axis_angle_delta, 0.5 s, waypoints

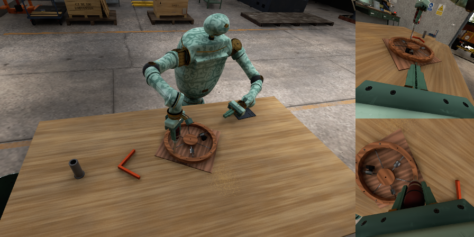R 582 -515 940, 9 6 -99, 50 -87 0, 35. L 498 -95 841, 7 -98 -20, -99 -9 9, 2. Base. Camera 1128 -873 1631, -62 41 -66, 50 86 6

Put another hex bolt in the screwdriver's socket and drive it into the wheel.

right position: 0.0 -0.1 -0.4; rotation: -0.86 0.12 -0.49 0.1; gripper: 2.5
left position: 0.5 -1.7 0.3; rotation: -0.75 -0.65 -0.12 8.4; gripper: 0.0
